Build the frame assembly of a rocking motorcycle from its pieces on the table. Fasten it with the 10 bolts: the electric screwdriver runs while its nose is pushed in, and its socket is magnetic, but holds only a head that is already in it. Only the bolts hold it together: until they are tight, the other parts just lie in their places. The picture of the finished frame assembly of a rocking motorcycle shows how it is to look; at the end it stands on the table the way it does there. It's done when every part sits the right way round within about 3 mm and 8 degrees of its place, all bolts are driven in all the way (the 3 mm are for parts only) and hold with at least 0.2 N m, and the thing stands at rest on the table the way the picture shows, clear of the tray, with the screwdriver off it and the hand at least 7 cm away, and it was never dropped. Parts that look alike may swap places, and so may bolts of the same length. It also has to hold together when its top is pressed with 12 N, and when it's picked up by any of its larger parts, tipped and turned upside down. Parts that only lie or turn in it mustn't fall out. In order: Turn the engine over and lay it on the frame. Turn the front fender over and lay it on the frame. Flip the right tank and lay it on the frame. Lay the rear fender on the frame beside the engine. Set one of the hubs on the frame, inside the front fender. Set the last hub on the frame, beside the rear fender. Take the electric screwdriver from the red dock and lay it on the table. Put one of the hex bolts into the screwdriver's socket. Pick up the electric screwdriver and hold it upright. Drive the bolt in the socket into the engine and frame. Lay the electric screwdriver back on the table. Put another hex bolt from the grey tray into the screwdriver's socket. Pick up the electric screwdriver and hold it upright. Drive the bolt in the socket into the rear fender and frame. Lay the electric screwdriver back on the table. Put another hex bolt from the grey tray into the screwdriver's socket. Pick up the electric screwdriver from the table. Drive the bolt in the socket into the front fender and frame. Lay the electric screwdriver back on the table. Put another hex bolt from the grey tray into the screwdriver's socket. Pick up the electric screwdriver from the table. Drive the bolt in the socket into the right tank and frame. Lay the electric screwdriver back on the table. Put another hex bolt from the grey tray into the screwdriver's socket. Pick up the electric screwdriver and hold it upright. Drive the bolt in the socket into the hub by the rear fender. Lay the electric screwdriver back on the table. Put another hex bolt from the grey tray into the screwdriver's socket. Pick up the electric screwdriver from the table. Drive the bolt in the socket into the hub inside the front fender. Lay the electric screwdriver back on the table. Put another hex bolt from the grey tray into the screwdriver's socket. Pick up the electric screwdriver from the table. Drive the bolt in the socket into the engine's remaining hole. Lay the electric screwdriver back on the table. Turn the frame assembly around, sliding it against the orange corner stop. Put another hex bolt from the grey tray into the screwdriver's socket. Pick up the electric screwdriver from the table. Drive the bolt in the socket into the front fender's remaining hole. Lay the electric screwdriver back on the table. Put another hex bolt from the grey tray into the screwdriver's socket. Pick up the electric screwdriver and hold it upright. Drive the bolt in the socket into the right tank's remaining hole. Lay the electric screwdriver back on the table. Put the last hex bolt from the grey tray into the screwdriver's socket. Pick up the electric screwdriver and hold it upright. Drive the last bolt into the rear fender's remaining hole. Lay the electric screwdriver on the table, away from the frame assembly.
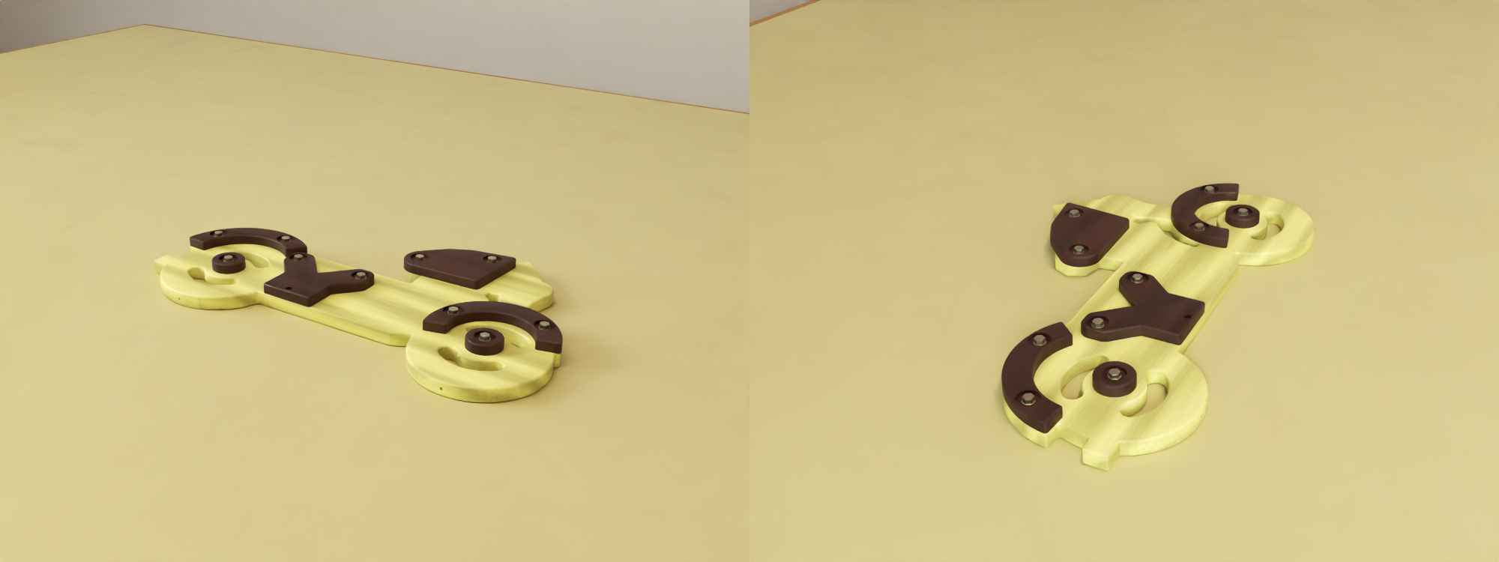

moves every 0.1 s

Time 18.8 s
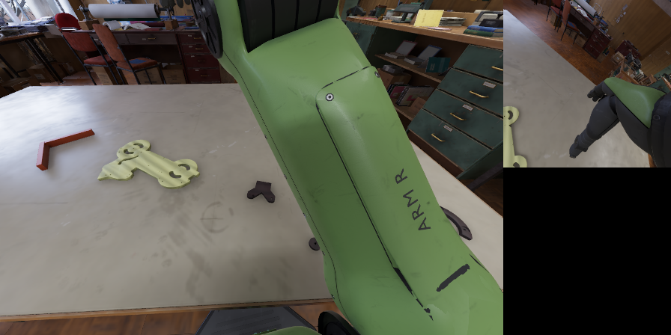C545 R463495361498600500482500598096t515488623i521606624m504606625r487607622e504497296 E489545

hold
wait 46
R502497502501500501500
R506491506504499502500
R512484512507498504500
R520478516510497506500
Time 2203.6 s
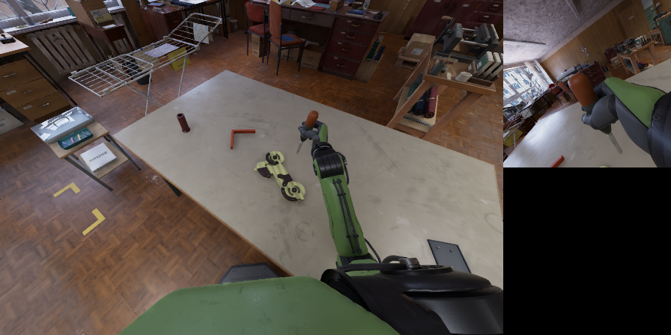C554 R551605376445534576577488562004t515544622i523563623m507561623r490544556e573626261 E495554

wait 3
Rt502519491
R497500501
R490502504499499499500
R482505507498498499500t501519492
R473508510498497498500
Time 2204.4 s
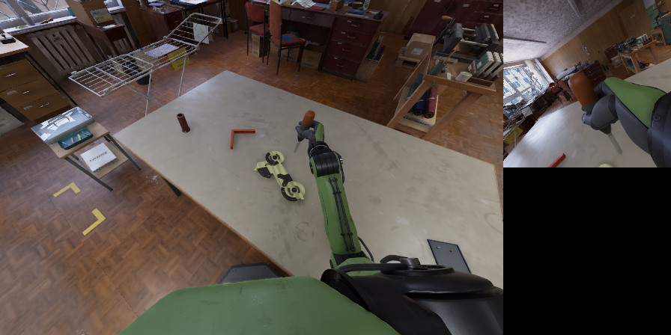C554 R547606377444536575577488563003t515544622i523563623m507561623r490544556e568627262 E495554

R467508512497496498500
R462507511497495498500
R462506510497495499500
R468508508498495499500
R477510505498496499500i499494499
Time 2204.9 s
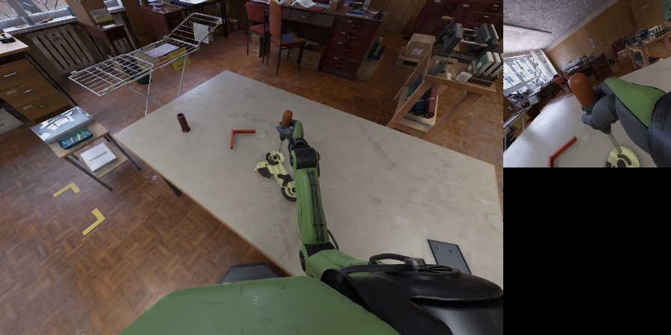C554 R531610383439540569572489569003t515544622i523563623m507561623r490544556e549629268 E495554

R488512502
R496510500i499493499
Rt502519492
Ri499492498
R500499500
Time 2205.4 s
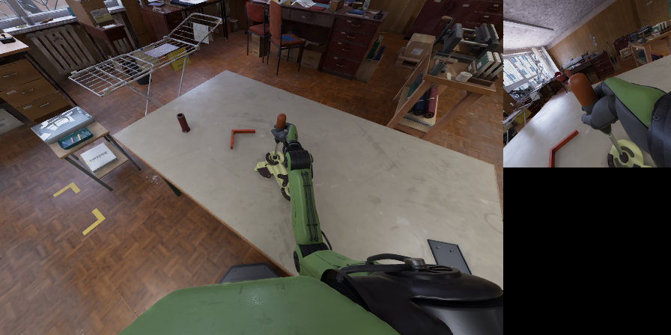C554 R526615384438541567570490571004t515544623i523564624m507561623r490544556e545629267 E495554

hold
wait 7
Rm499488493
hold
hold
hold
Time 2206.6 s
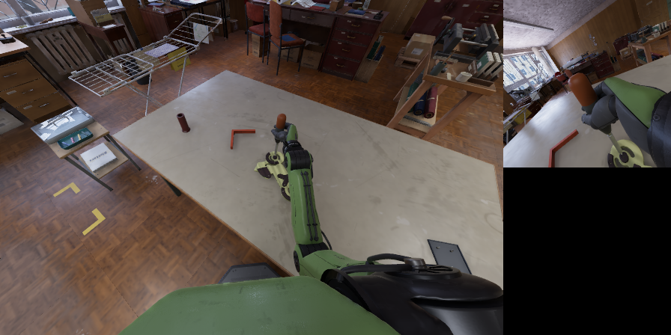C554 R526615384438541567570490571004t515544623i523564624m507561623r490544556e545629267 E495554

hold
hold
hold
hold
hold
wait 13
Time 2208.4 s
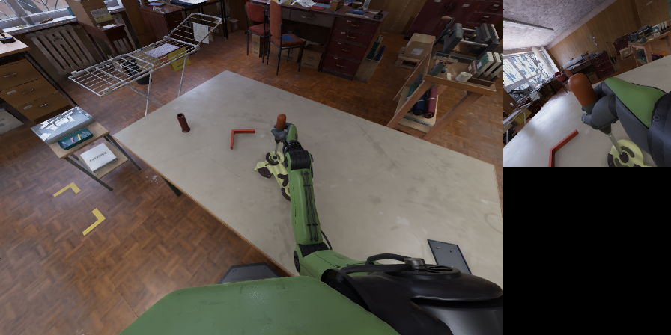C554 R526615384438541567570490571004t515544623i523564624m507561623r490544556e545629267 E495554

Ri500493498
hold
hold
R500500499i499494499
R500503498i499495499
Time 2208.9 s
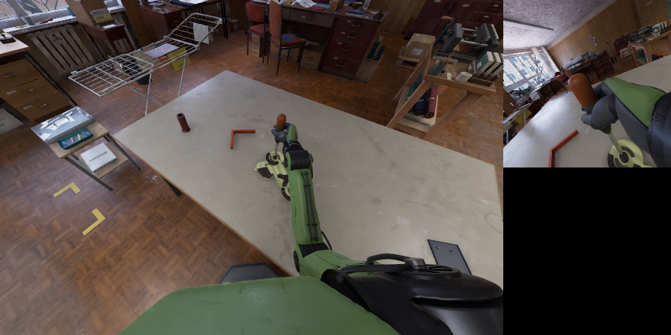C554 R526615384438541567570490571004t515544623i524563624m507561623r490544556e545629267 E495554

R500506497
Ri499494499
hold
Ri499493498
hold
hold
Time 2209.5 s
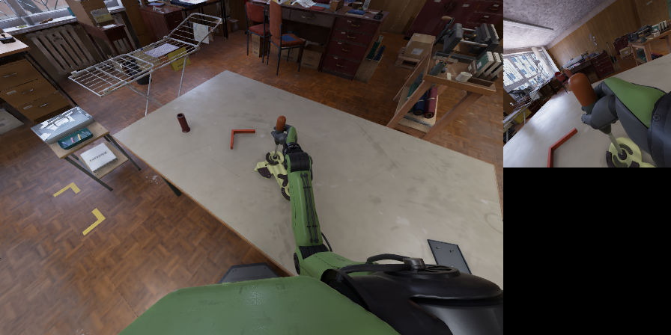C554 R526617383438541567570490571003t515544623i524563624m507561623r490544556e546629266 E495554

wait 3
Rm498487493
hold
hold
Rm500488493
hold
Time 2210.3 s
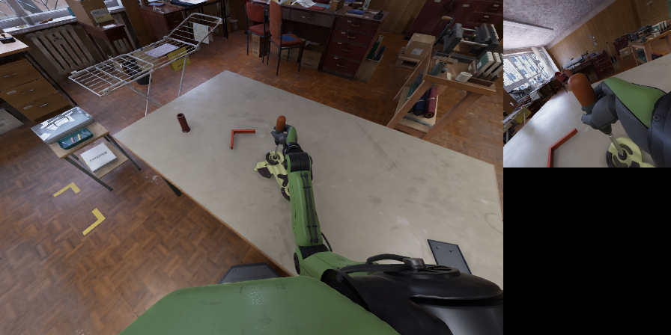C554 R526617383438541567570490571004t515544623i523563623m505562623r490544556e546629266 E495554

hold
hold
hold
Rm500487493
hold
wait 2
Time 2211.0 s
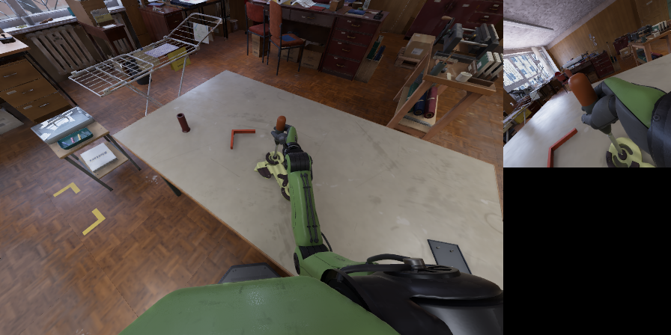C554 R526617383438541567570490571004t515544623i524564624m507561623r490544556e546629266 E495554

hold
hold
hold
hold
hold
Ri500494499
hold
Rt502519492
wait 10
R500500500
hold
R501501500t503519492
R501502499
